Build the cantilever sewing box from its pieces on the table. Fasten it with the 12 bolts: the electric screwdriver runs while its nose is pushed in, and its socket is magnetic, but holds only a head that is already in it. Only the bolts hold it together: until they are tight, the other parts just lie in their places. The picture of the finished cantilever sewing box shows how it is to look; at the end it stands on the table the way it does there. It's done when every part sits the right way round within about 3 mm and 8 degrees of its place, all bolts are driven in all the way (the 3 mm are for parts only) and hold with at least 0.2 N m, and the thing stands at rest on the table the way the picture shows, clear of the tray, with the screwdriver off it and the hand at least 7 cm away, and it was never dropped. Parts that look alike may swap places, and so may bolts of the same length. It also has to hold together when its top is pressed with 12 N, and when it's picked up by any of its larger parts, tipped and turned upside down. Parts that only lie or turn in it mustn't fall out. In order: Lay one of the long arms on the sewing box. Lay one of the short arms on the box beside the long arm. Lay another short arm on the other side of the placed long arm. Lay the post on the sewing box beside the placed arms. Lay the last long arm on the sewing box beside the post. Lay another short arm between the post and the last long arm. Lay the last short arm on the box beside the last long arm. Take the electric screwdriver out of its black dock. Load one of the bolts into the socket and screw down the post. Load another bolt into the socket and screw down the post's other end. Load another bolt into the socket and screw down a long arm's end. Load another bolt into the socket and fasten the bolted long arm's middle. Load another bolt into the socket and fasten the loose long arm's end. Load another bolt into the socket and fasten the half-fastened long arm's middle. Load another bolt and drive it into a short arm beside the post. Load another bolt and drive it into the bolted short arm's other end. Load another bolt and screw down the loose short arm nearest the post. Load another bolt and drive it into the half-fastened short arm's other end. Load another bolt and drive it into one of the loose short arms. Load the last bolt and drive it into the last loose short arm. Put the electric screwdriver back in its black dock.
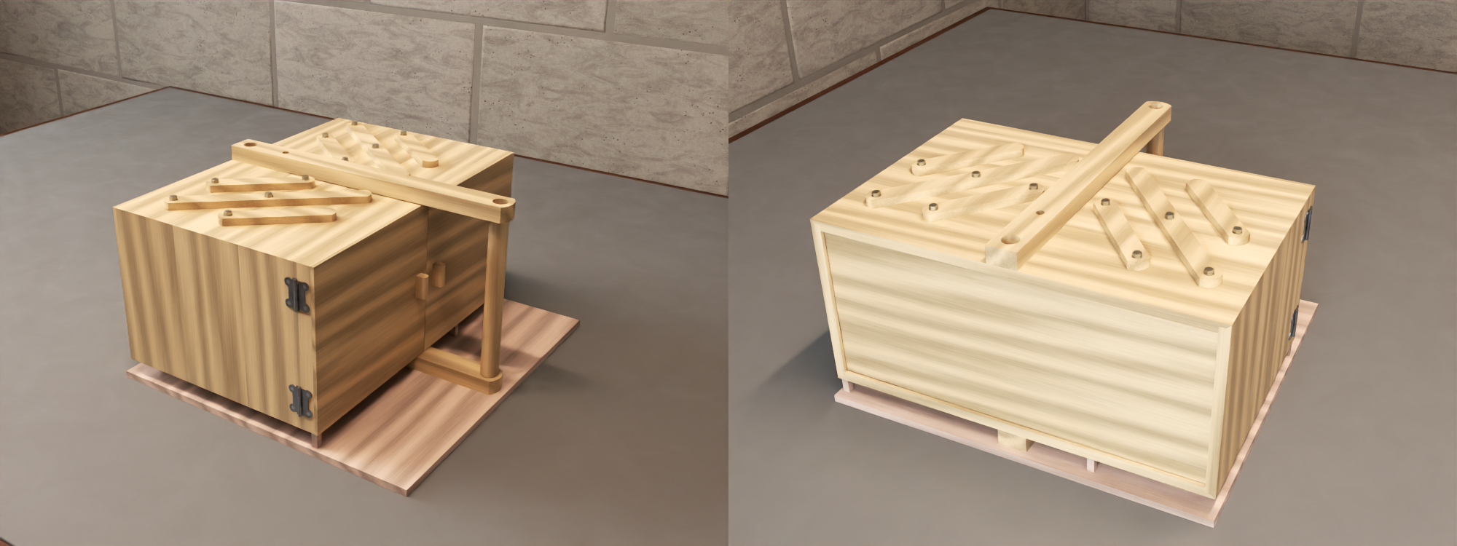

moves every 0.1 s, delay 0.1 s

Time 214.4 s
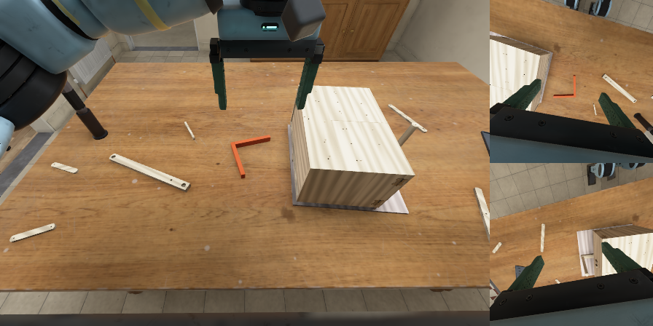C551 R610547298500600499400500499110e640506228 L508550320501600500400501499110e439523299

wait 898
R500501500500500500493
R504506500500501500500
R509512501500502500479
R515522501500504500500
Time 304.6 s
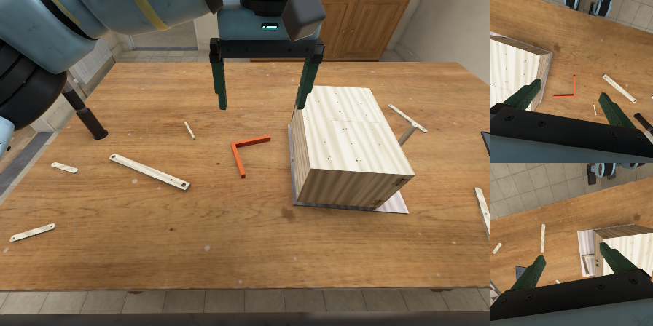C551 R611548298500600499400500500096e640507228 L508550320501600500400501499110e439523299

R520531501500506500474
R524537502500507500500
R526538504500508500473
R525538504500508500500
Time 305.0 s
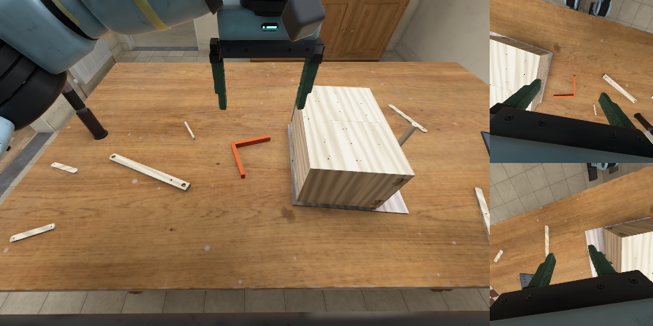C551 R620562299500600499400500509056e644517227 L508550320501600500400501499110e439523299

R525539504500508500483
R525540504500508499500
R526539505500507499500
R527539507500507500500
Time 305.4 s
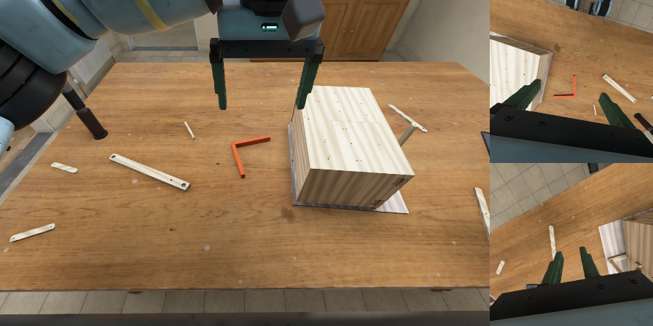C551 R629577301499600499402500520032e647532226 L508549320501600500400501499110e439523299

R527540508500507500500
R527540508500507499500e499495503
R528540509501507499503e498484509 Le500500500
R527539509501507500500
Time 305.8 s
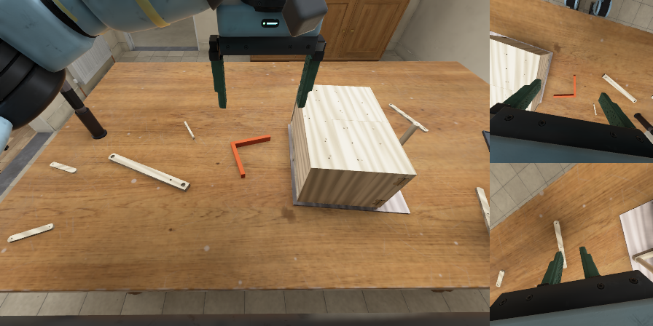C551 R643595304499600499405500531033e647534227 L508548320501600499400501499110e439522298

R526536509501506499495
R518536505500505500500
R510528505501503500500
R505519502
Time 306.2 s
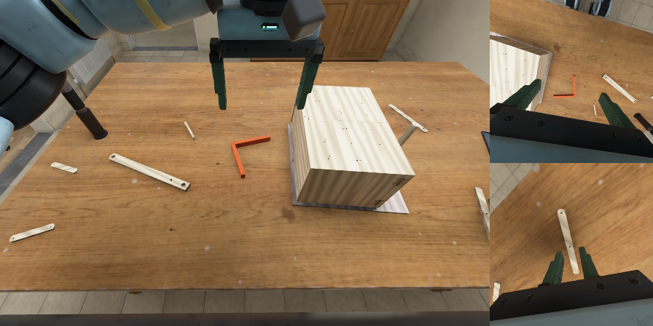C551 R652611307499600499408500539030e645529234 L508549320501600500400501499110e439523298

R502511501
R500505500
R500502500
hold
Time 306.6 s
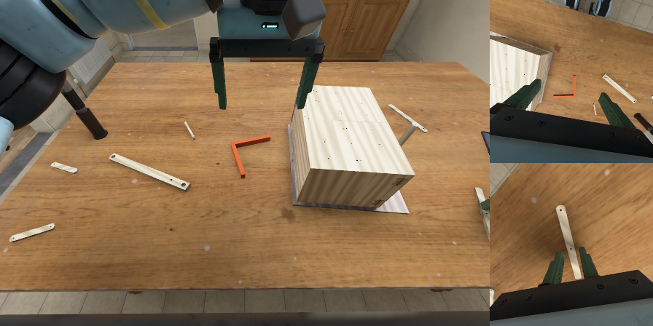C551 R653616307500600500408500539030e645529237 L508549320501600500400501499110e439523299

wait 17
R500502500
R500507500
R500511500499500500500
R501511500
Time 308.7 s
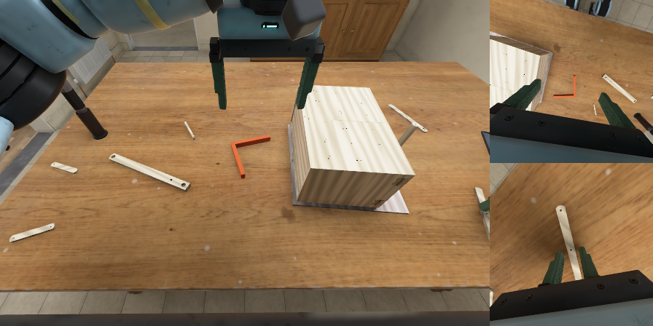C551 R653617307500600500408500539030e645529238 L508549320501600500400501499110e439523299

R501508500
R500506500
R500505499
hold
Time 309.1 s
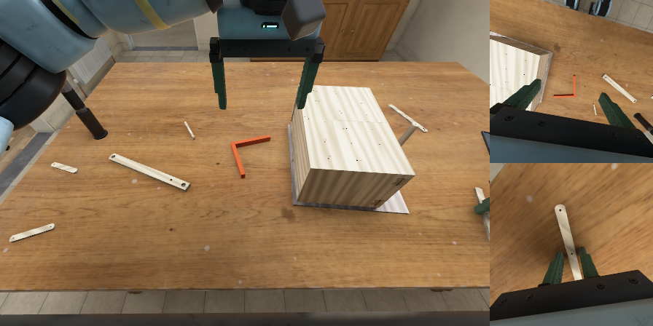C551 R653621307500600499408500539030e644529240 L508549320501600500400501499110e439523299

hold
R500500500500501500470
hold
hold
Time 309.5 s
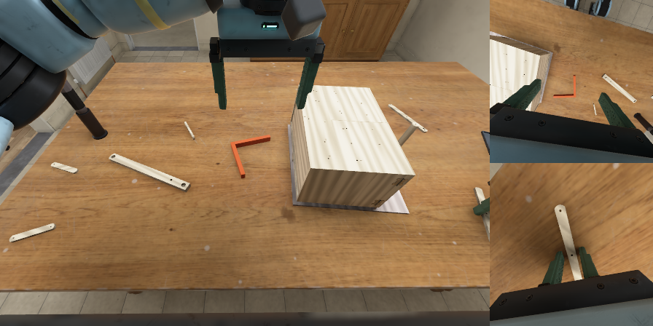C551 R653622307500600499408500540026e644530240 L508549320501600500400501499110e439523299

hold
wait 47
R500498500 L497500500
R500494500 L490500499e488494499
R499488500e501498494 L480500498e476487496
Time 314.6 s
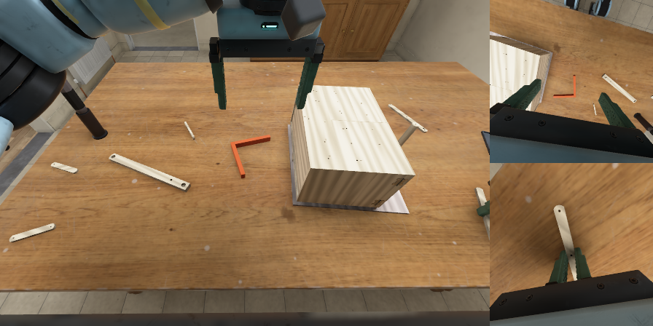C551 R653621307500600499408500540015e644529240 L508549320501600500400501499110e439523299

R496481500 L468500498e463480492
R489477497 L458502497e454479488
R479472497500502500500e505504482 L453500496e450480485
R470475492500503500500 L449504495
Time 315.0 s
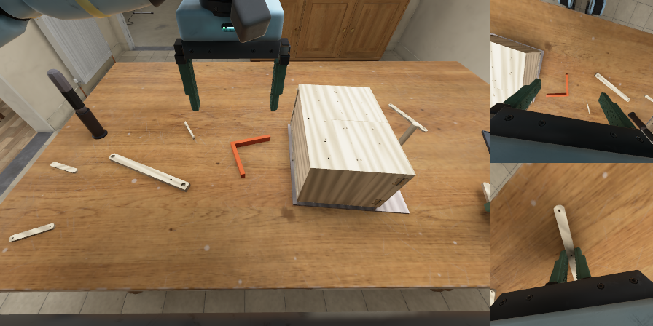C551 R651614307500600499408500540015e645528236 L495549319501600500400501499110e424516295

R463477489500504500500e505518479 L449503495
R458478488499504500500e503527484 L449502494e455502481
R456477488499504500500e502532490 L449500495e457495475
R456479488499504500500 L450500495
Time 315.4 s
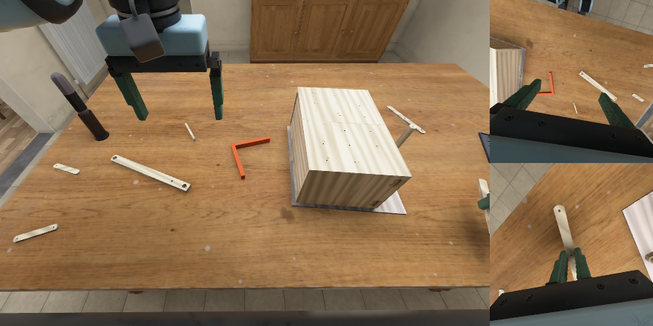C551 R636605303500600500411500545015e647539228 L473552317501600500400501499110e403516289

R456476488500505500500 L451498496
R456477487500504501500e499479503 L450501497e464508476
R456477487499504501500 L450503497
R457476487499504501500 L451502496
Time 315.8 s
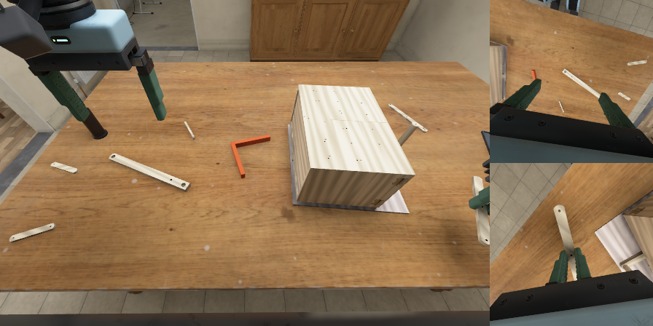C551 R617594298501600500414501550015e647539227 L452551315501600500400501499110e386517278

R456478488499504501500 L450503495
R455477490500505501500 L450500495
R454478488500505501500 L453500495e477507471
R454478488499504501500 L459500496
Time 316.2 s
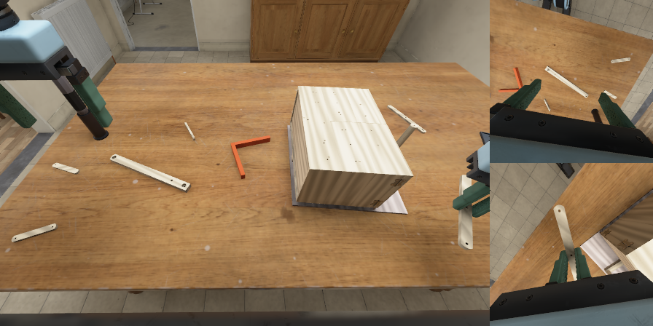C551 R598585293501600500417501556015e644520232 L430553313501600500400501499110e373523266

R456479491499504501500 L471499497
R459481499500505501500 L482499499
R466487511500506501500 L492501500
R472492525499507502500
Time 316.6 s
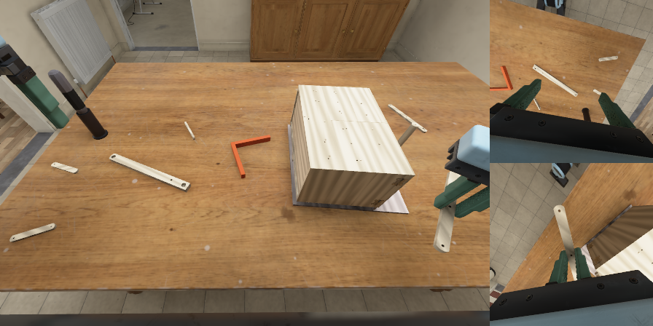C551 R580575289501600500421501562015e636502239 L417552311501600499400501499110e367524258

R477497537499508502500
R480500545500508501500
R481501548501508500500e472495539
R481502549501509500500e479509541
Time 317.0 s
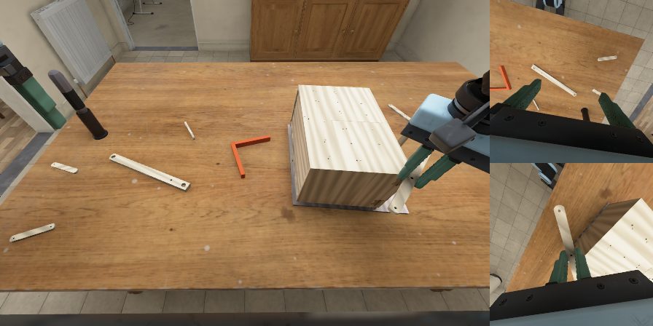C551 R570572303500600498429501570015e623492253 L416552311501600499400501499110e367524257

R481504549501509501500e484520541
R483506547501508501500e486525538
R486508539501507500500e488526532
R490510527500505500500e492523523
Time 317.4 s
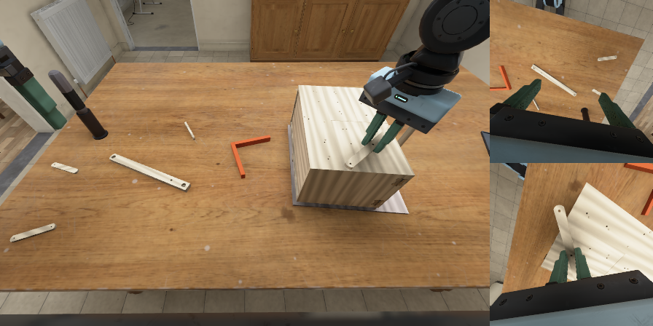C551 R562574323500600499438501579015e614499270 L416552311501600499400501499110e367524257

R495513515
R499512506e501512507
R500508502
R500505501
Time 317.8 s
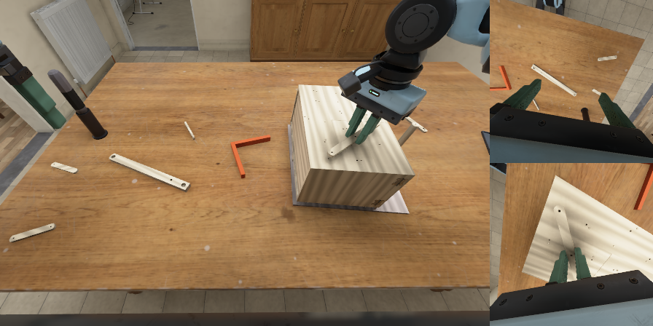C551 R560578331500600499442501581015e612506277 L416552311501600500400501499110e367524257

R500502500
hold
hold
hold
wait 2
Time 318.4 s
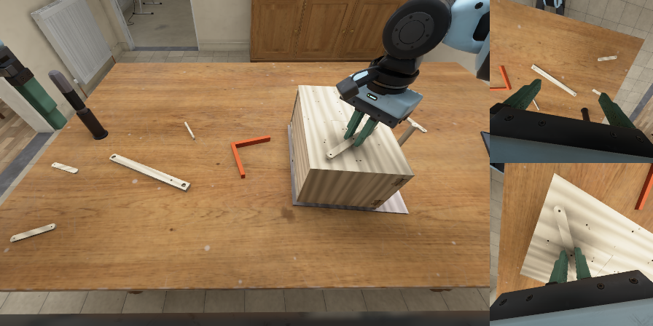C551 R560580331500600499442501581015e612507278 L416552311501600499400501499110e367524257

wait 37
R500501500500501500500
R500502500501501501500
R500503500
R500503500
R499503500
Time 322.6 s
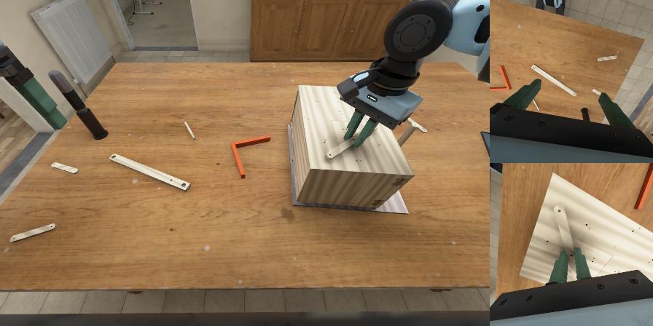C551 R560580331499600500443500582015e613507277 L416552311501600499400501499110e367524258

hold
hold
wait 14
R501500499
hold
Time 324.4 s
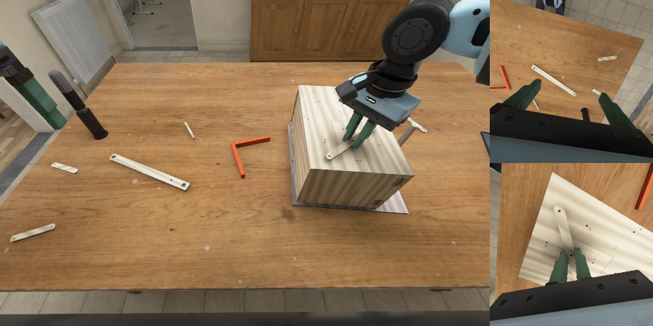C551 R560581331499600500443500582015e613508278 L416552311501600499400501499110e367524257

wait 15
R500500501
hold
hold
hold
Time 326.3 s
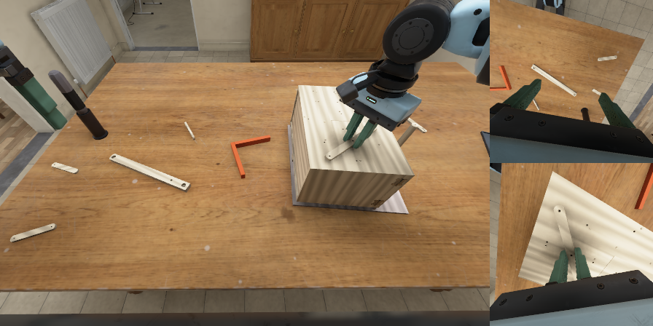C551 R560581331499600500443500582015e613508278 L416552311501600499400501499110e367524257

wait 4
R500501500
R500503500
R500504500
R500504500
R500505500
